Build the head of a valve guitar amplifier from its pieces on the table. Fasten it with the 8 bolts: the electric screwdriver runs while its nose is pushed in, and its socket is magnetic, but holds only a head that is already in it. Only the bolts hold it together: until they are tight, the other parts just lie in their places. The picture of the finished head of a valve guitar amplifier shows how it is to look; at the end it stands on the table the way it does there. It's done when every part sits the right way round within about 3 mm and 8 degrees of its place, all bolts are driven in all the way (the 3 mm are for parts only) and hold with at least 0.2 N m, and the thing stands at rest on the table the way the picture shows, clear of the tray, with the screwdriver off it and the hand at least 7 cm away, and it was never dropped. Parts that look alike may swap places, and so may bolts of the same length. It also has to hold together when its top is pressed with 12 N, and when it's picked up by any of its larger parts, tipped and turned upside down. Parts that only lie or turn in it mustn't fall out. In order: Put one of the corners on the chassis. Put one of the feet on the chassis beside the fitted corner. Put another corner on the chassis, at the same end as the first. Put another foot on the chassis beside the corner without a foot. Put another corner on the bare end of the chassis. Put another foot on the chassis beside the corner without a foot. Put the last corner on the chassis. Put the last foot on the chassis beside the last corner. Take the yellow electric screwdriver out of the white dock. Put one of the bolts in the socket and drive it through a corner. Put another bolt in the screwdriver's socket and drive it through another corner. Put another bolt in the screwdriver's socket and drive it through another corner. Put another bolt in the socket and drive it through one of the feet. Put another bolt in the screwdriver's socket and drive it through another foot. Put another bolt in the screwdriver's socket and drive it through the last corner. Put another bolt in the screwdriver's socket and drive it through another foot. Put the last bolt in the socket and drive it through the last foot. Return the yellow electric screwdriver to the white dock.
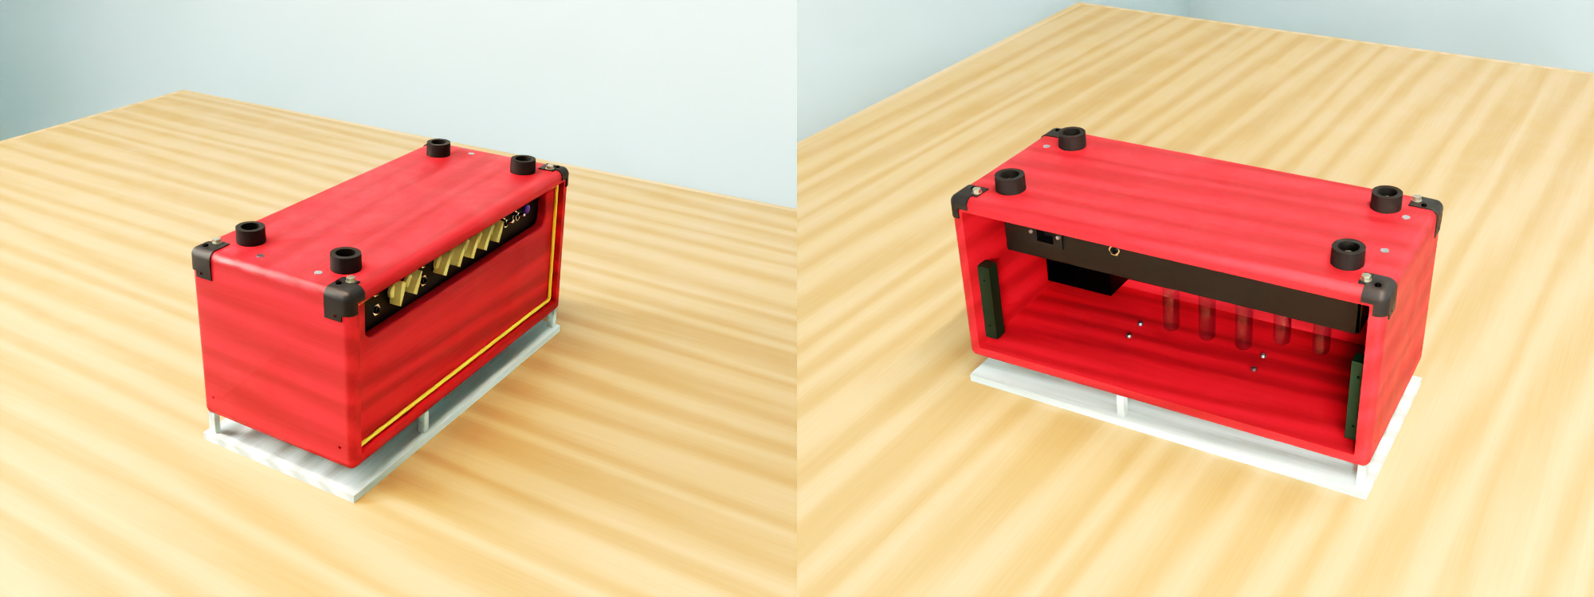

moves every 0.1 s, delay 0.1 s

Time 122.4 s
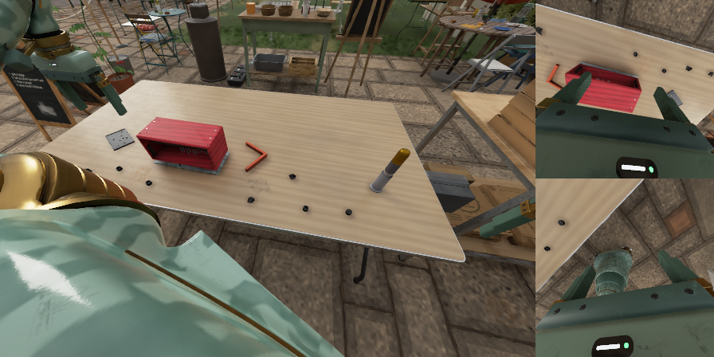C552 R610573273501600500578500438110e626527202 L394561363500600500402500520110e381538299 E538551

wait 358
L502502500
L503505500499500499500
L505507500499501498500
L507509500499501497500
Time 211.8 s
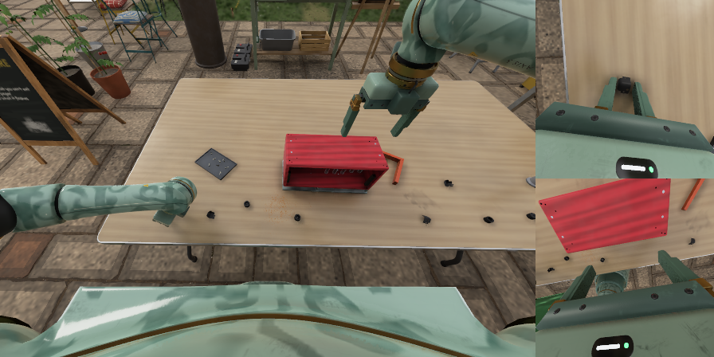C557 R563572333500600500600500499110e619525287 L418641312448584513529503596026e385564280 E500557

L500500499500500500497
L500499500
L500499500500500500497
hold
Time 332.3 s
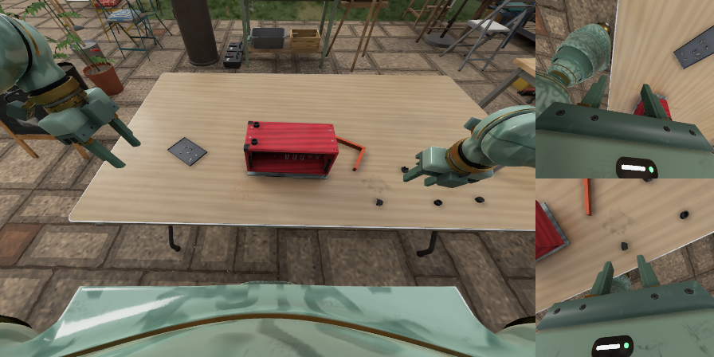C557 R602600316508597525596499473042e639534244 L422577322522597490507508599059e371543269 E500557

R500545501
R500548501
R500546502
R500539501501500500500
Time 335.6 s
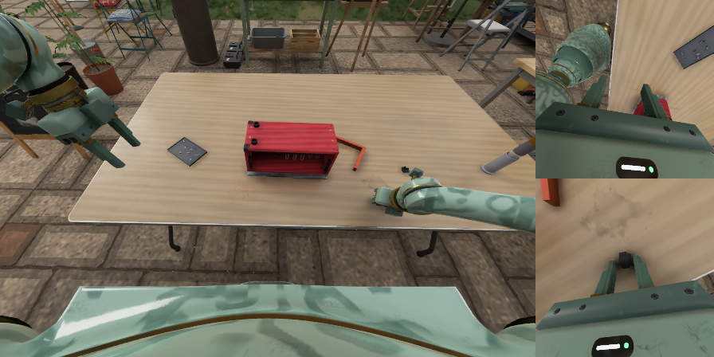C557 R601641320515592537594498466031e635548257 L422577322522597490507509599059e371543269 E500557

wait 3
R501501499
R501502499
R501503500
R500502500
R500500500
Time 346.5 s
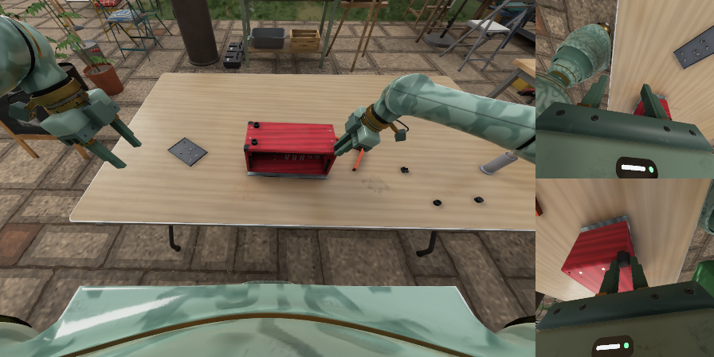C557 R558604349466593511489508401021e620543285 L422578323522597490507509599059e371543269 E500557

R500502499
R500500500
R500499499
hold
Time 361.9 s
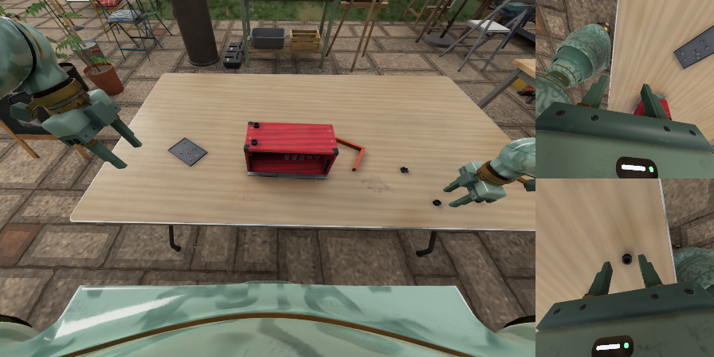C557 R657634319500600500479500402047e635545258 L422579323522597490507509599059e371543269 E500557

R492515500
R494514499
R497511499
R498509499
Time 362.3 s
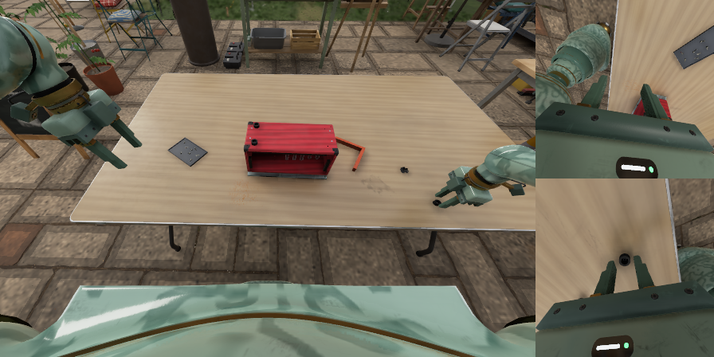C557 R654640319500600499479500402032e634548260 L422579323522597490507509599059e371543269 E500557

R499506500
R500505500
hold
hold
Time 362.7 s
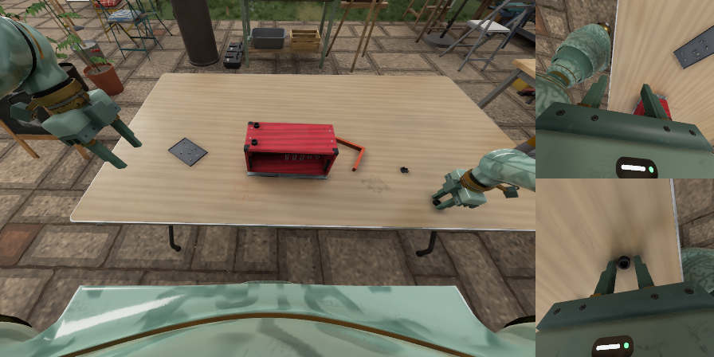C557 R654643319500600500479500402032e633549261 L422579323522597490507509599059e371543269 E500557

R500499500500500500491
hold
hold
R500500500500500500495
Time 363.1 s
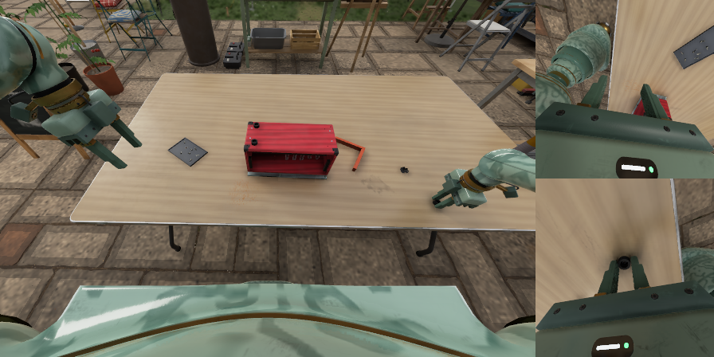C557 R654643320500600500479500402023e633550261 L422579323522597490507509599059e371543269 E500557

hold
R500500499
hold
R500500499500500500497
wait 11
R500499500
R500496500
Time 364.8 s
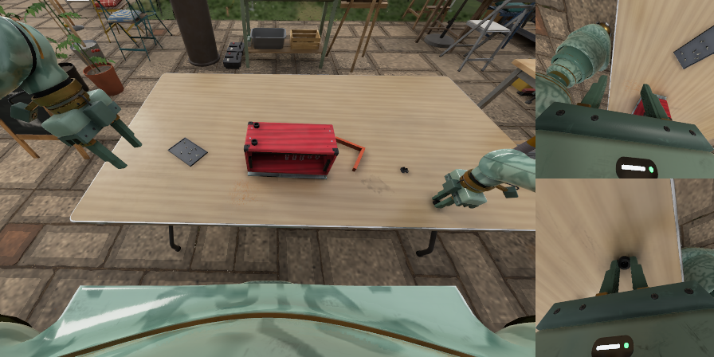C557 R654643320500600500479500402020e633550261 L422579323522597490507509599059e371543269 E500557

R498491500500499500500
R494484501500497500500
R488478503500494500500
R480474506500490500500
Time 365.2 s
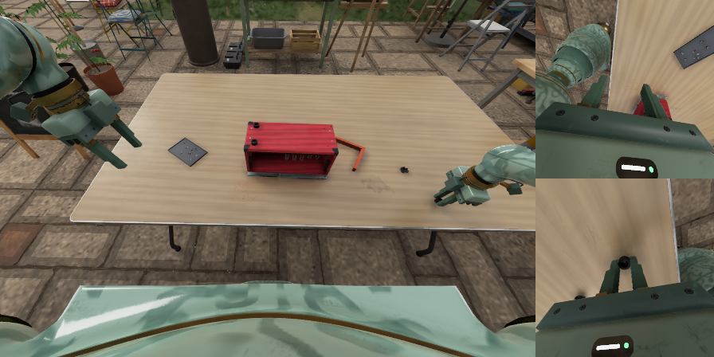C557 R652638320501600500482500402020e634548260 L421579323522597490507509599059e371543269 E500557

R472472508500486500500
R465471511500483500500
R460472513499480501500
R457475513499479501500
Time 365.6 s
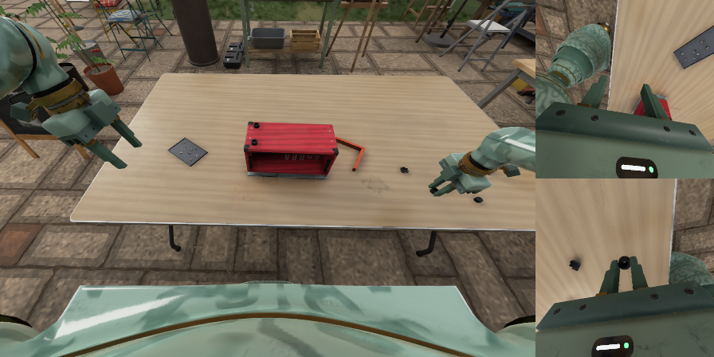C557 R639626324501600500504500400020e636543257 L422579323522597490507509599059e371543269 E500557

R456477514500479500500
R456477515500479500500
R455477516500478501500
R454477515499478501500e492495521
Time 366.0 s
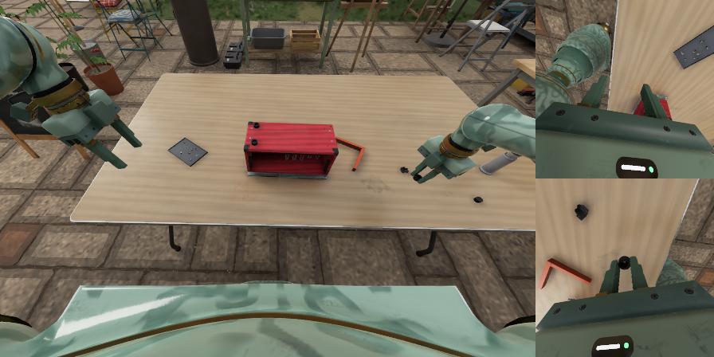C557 R620616331501600500536500407020e635542261 L422579323522597490507509599059e371543269 E500557

R453478515499478500500
R454478516500478500500
R455480516500478500500
R455482514500478500500
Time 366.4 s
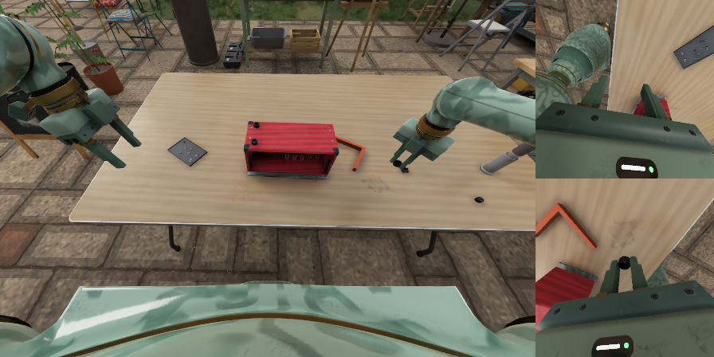C557 R601606337501600500564500423020e631539270 L421578323522597490507508599059e371543269 E500557

R454483514500477500500
R452484514500477501500
R451485515500477501500
R452487515500477500500
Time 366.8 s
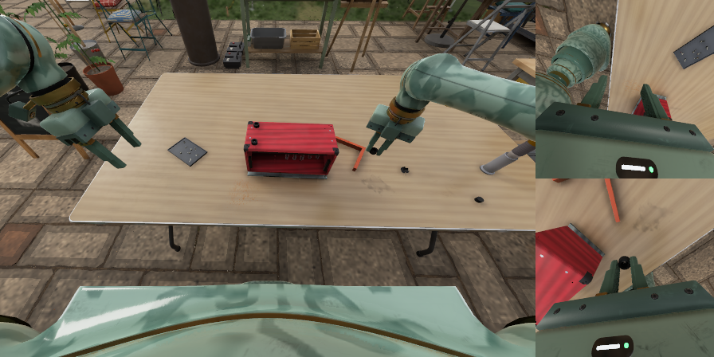C557 R580599344500600500586500450020e623538282 L422578323522597490507509599059e371543269 E500557

R452490514500477500500
R454493513500478500500
R458496512500480500500
R466499509500484500500
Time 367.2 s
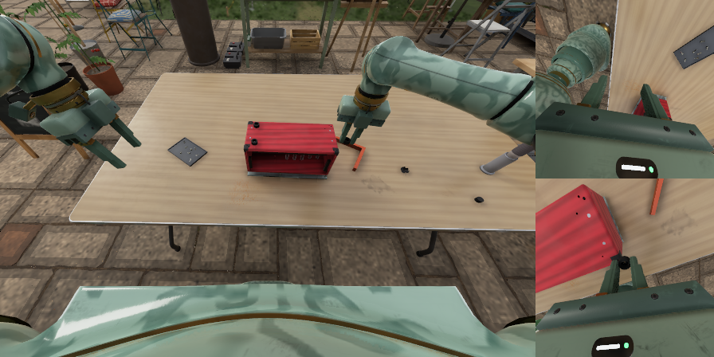C557 R560595350501600500598499481020e610538295 L422578322522597490507509599059e371543269 E500557

R476502507500488501500
R488504504501493501500
R496503502501497500500
hold
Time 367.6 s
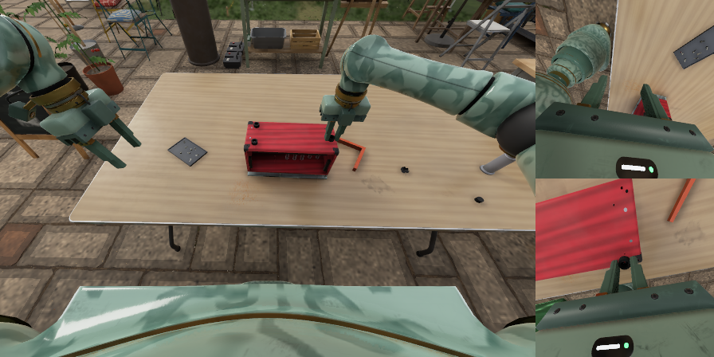C557 R552596353500600500600500496020e602539300 L422578322522597490507509599059e371543269 E500557

hold
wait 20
R500501499
R501503500
R501504500
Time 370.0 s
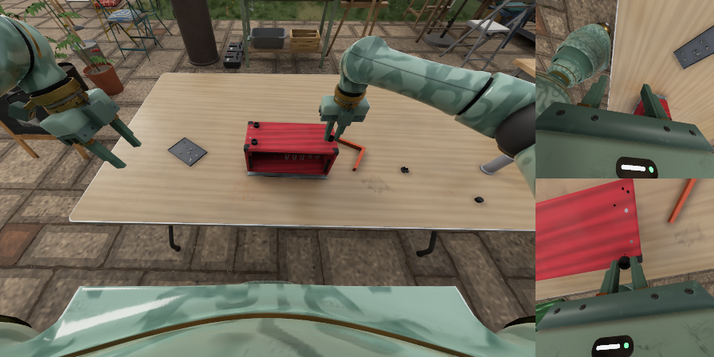C557 R552597353501600501600499497020e601540300 L422578322522597490507509599059e371543269 E500557

R500505499
R500505499
R501505500
R501505500
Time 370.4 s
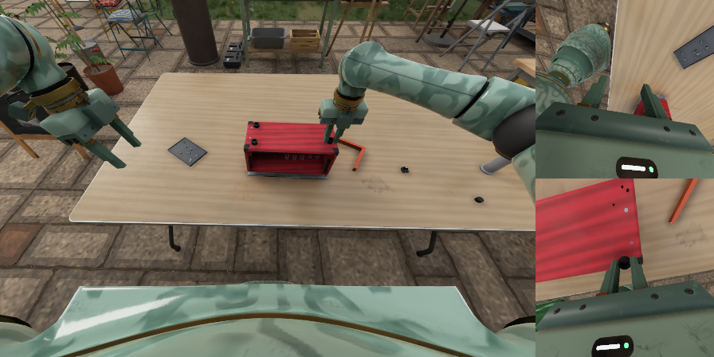C557 R552599353500600500600500497020e601541300 L422578322522597490507509599059e371543269 E500557

R501505499
R500505499
R500505500
R500505500
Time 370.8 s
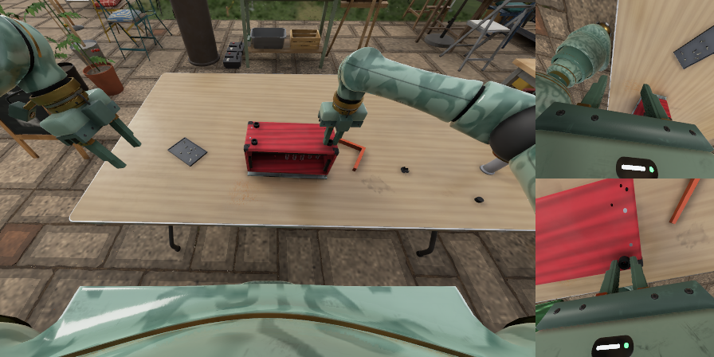C557 R552601353501600501600499497020e601542300 L422578322522597490507509599059e371543269 E500557

R500504500
R500502500
R501501500
R501502500
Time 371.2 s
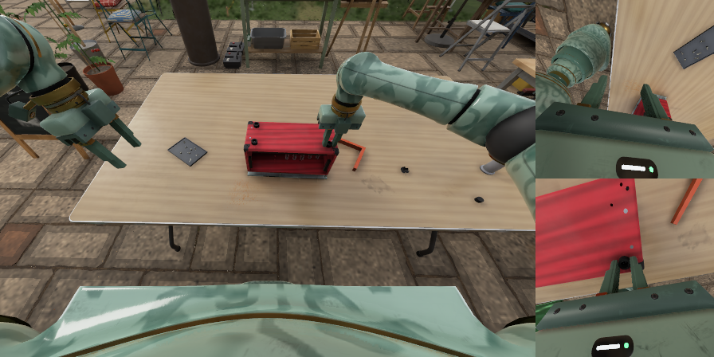C557 R552603354501600501600499497020e601543300 L422578322522597490507509599059e371543269 E500557

R500502500
R500499500
hold
hold
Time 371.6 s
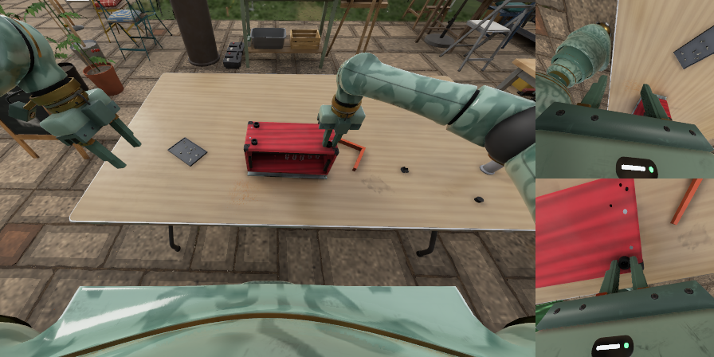C557 R552603354501600501600500497020e601544300 L422578323522597490507509599059e371543269 E500557

R500500499
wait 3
R500500499
R499500498
R499500498500500501500
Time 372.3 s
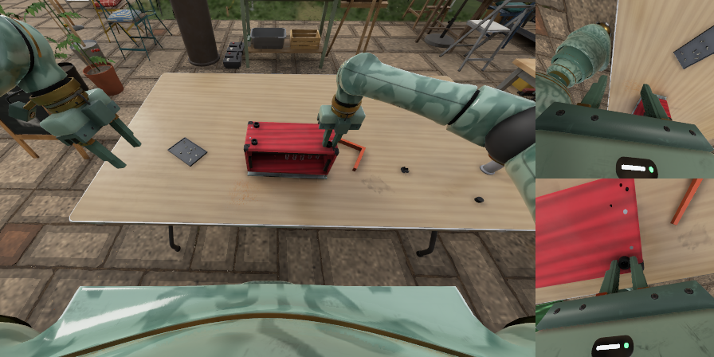C557 R552604354501600501600500497020e601544300 L422578323522597490507509599059e371543269 E500557

hold
hold
hold
R500500499500500500505
hold
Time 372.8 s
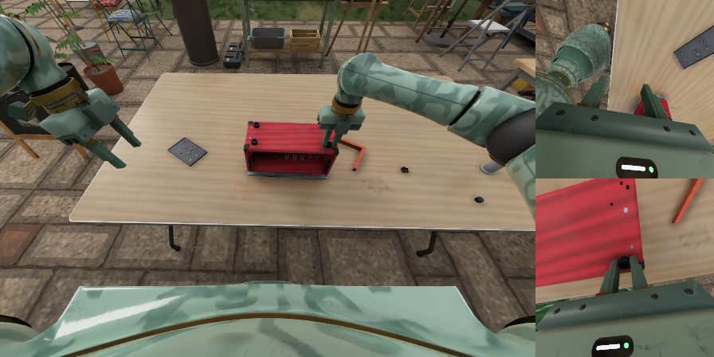C557 R552604353500600501600500497020e602544300 L422578323522597490507509599059e371543269 E500557

R500500499500500500505
R500499500
R500498500
R500495499
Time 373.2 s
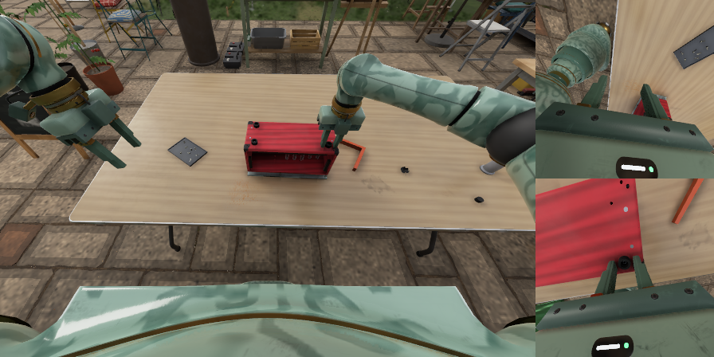C557 R552604353500600501600500497030e601544300 L422578322522597490507509599059e371543269 E500557

R501490499500500500521
R501483499
R500480500500500500505
R500482500
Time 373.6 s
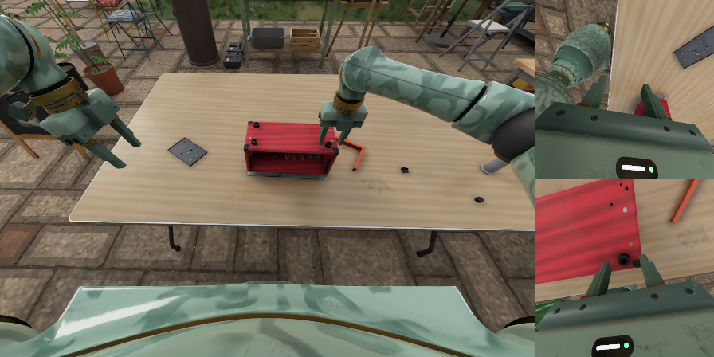C557 R552600353500600501600500497051e602541300 L422578322522597490507509599059e371543269 E500557

R500487500
R500493500
hold
hold
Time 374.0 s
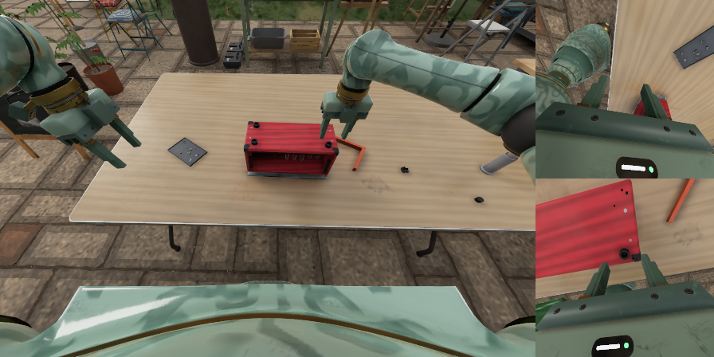C557 R552594353500600501600500497056e602538300 L422578323522597490507509599059e371543269 E500557

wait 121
R501500499500500500497
R506500497499501501500
R512502494499503502490
R521504489498506504494
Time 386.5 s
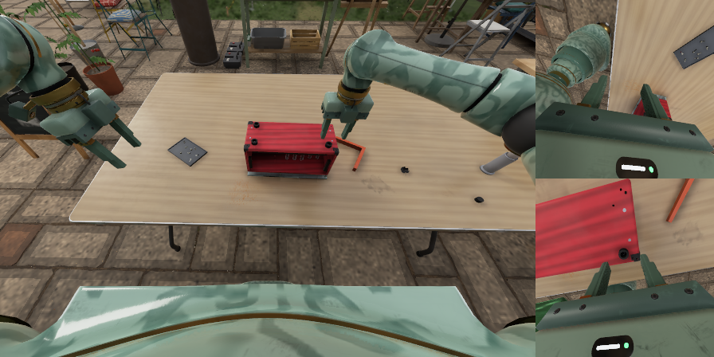C557 R553594353499600500600501496053e603538300 L422578322522597490507509599059e371543269 E500557

R530507483498509505497
R538510480498511506500
R543513478497512505497
R546516477497513504500
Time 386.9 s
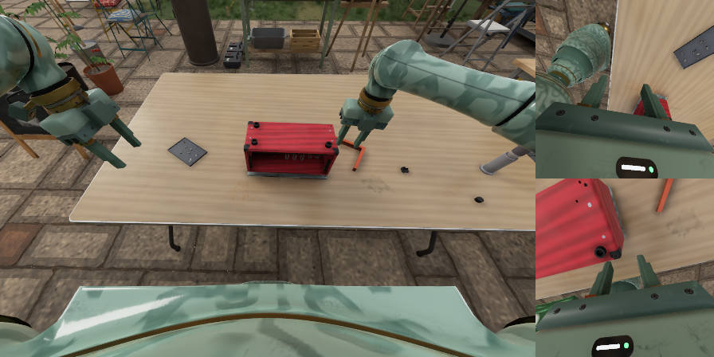C557 R565597346492600498598507484043e615540291 L422578322522597490507509599059e371543269 E500557

R545520476498513503500
R544522476499512501500
R544522477499512499500
R544524478500512498500
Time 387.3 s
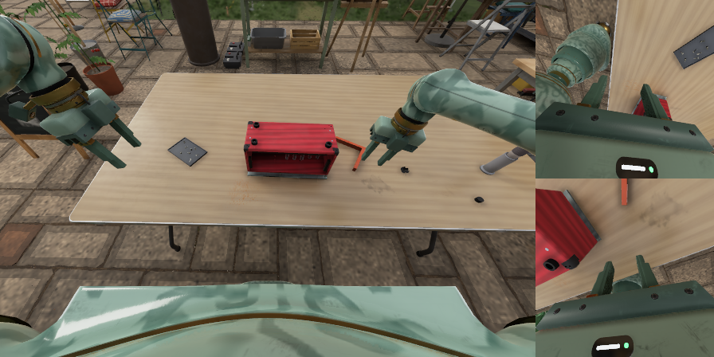C557 R584605336487599498593511466040e627543275 L421578323522597490507509599059e371543269 E500557

R543526479500511497500
R543527479500510495500
R543527479500509494500
R538525482500507494500
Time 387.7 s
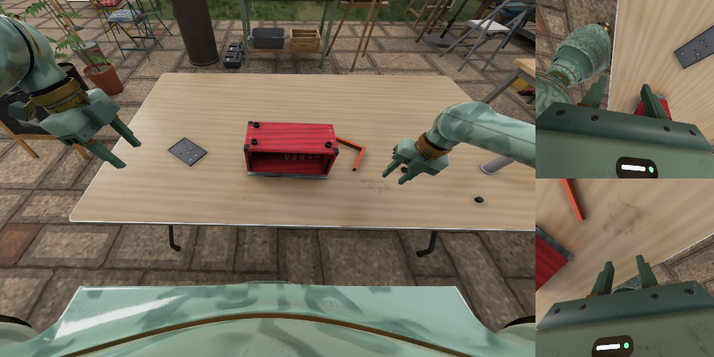C557 R603617327492600499587507450040e634543262 L421578323522597490507509599059e371543269 E500557

R531522485501506495500
R521516490501504496500
R514509493500503497500
R506504497
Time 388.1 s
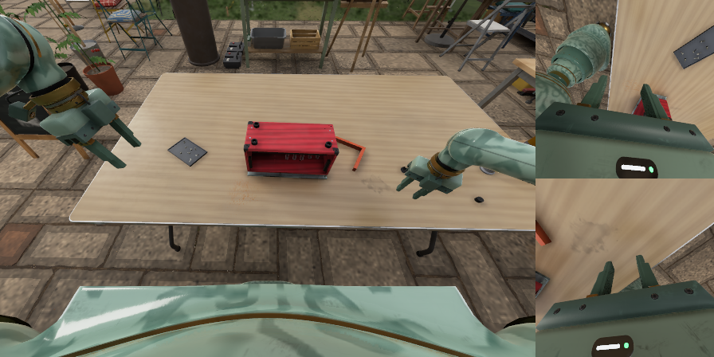C557 R616626321499600500582501443040e636544256 L421578323522597490507509599059e371543269 E500557

R502501499
hold
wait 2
B501499500
B504496500
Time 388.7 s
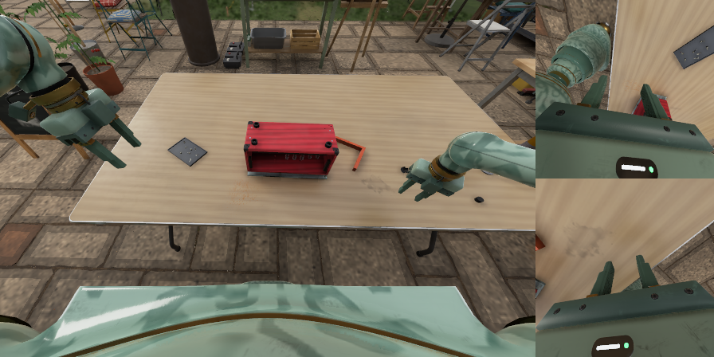C557 R618627320500600500581500442040e636544255 L422578323522597490507509599059e371543269 E500557

B509493500
B514489500
B518484500
B522481500
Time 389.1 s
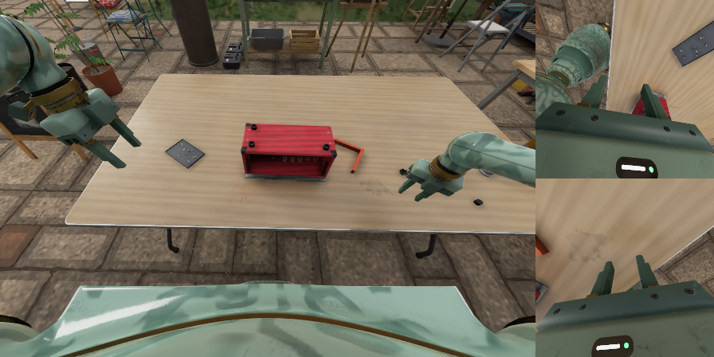C557 R618627320500600500581500442040e636544256 L422578323522597490507508599059e371543269 E500557

B524479500
B526478499
B527477499
B527477500
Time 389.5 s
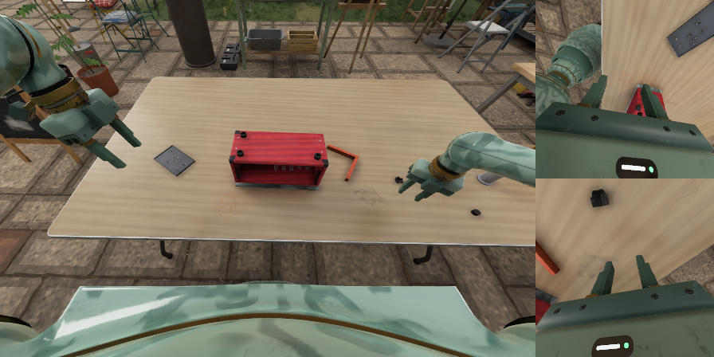C557 R618627320500600500581500442040e636544256 L422578323522597490507508599059e371543269 E500557

B525478500
B523480500
B520483500
B516487500
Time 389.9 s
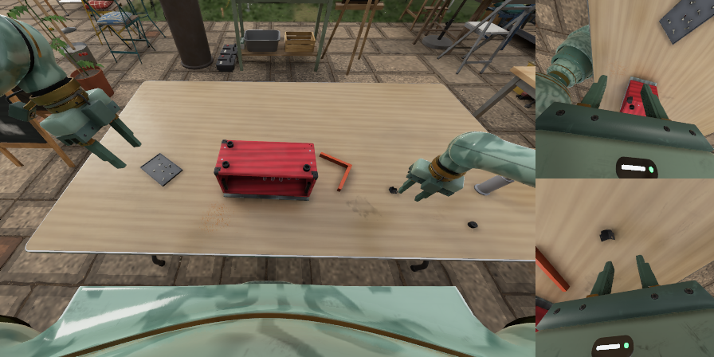C557 R618627320500600500581500442040e636544255 L421578322522597490507509599059e371543269 E500557

B511491500
B506494500
hold
hold
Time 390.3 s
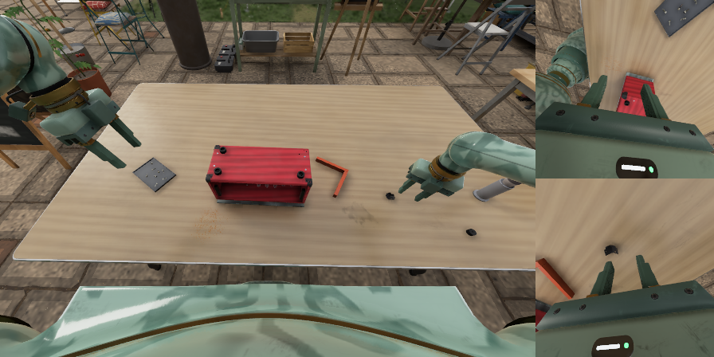C557 R618627320500600500581500442040e636544255 L421578322522597490507509599059e371543268 E500557

hold
hold
hold
hold
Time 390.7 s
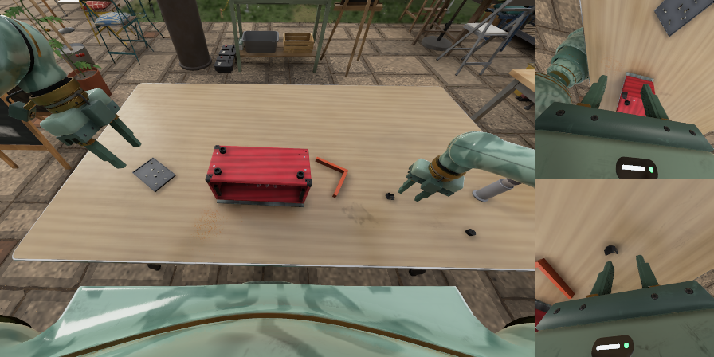C557 R618627320500600500581500442040e636544255 L422578323522597490507509599059e371543269 E500557

hold
hold
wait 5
R500503500
R500507500
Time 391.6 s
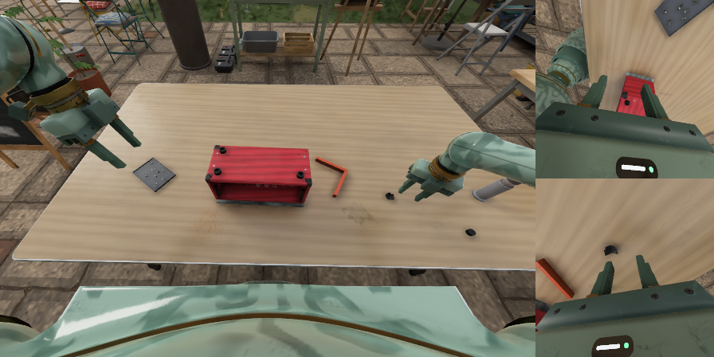C557 R618627320500600500581500442040e636544255 L421578323522597490507509599059e371543269 E500557

R501510500
R502512501
R502512501
R501509501
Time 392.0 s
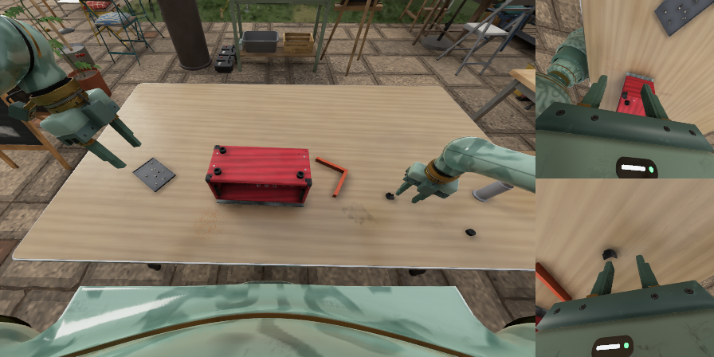C557 R619632320500600500581500442040e635546257 L422578323522597490507509599059e371543269 E500557

R500505501501499499500
hold
R499500500500500500500
hold
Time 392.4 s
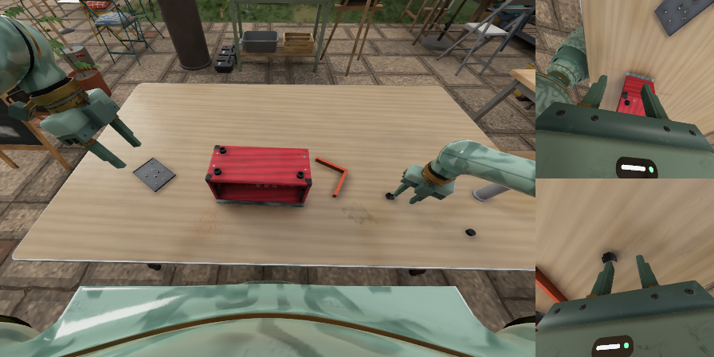C557 R619634321501600500582500442040e635547258 L422578323522597490507509599059e371543269 E500557

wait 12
R500500499
R498502498500503500500
R496506496500507500500
R496509496500506500500
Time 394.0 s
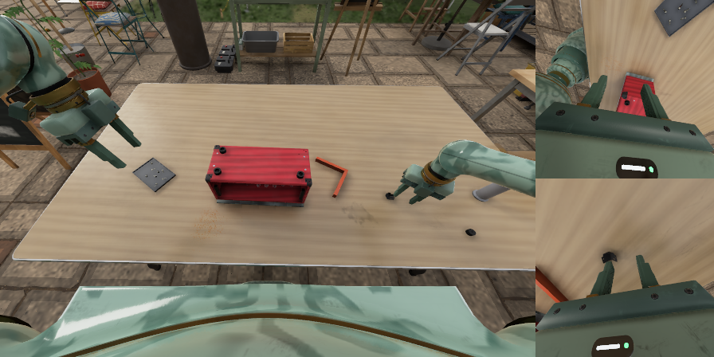C557 R618635320501600500581500441040e635547258 L422578323522597490507509599059e371543269 E500557

R497511497500504500500
R499511498
R501509498
R502507498
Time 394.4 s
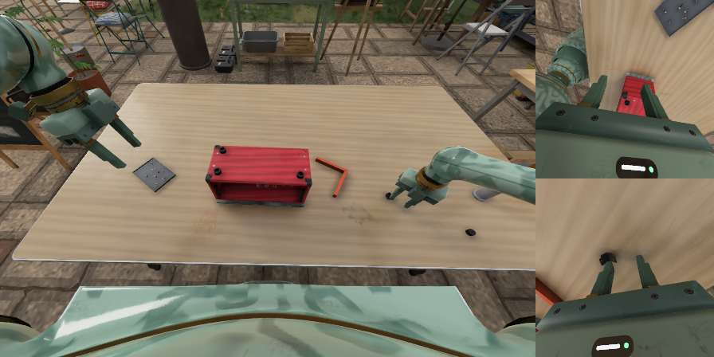C557 R617639319500600500576500435040e634549258 L422578323522597490507509599059e371543269 E500557

R502505498
R502505498
R502504498
R501503499
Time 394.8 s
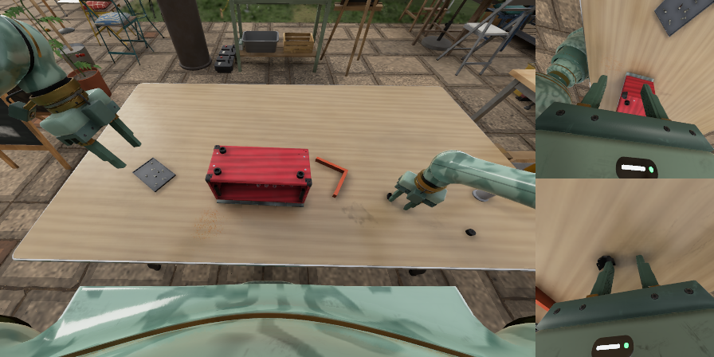C557 R618642319500600500576500435040e634550258 L422578323522597490507509599059e371543269 E500557

R500502500
hold
R500499499
R500498499
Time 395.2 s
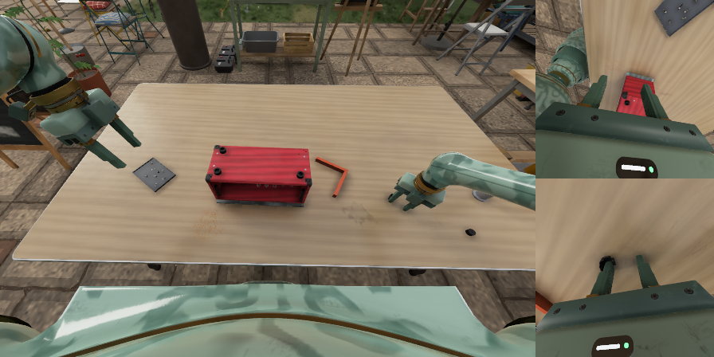C557 R618643318500600500576500436040e634550258 L422578323522597490507509599059e371543269 E500557

R501497499
R501493499
R501488499
R499485501
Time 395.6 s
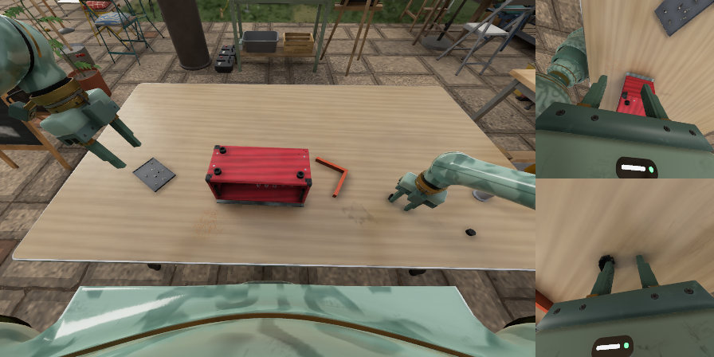C557 R618642318500600500576500436040e634549258 L422578322522597490507509599059e371543269 E500557

R495484504
R491486508
R487488510
R487490510
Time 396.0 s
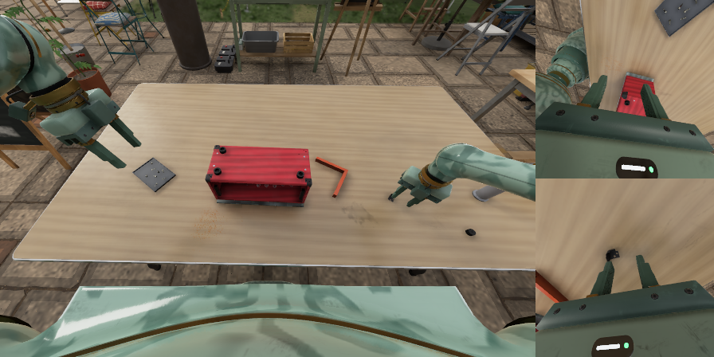C557 R617635320501600500576500436040e635547258 L422578323522597490507509599059e371543269 E500557

R489492509
R493496505
hold
R500499500
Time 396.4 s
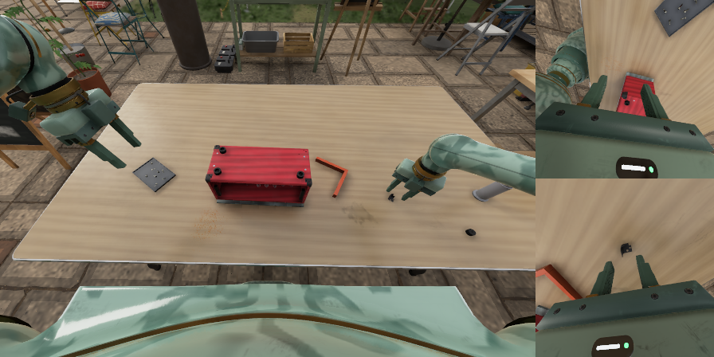C557 R612632324501600500576500436040e634548261 L422578322522597490507509599059e371543269 E500557

hold
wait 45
R500500500500499500500
R500499500498496500500
R499498500495491499504
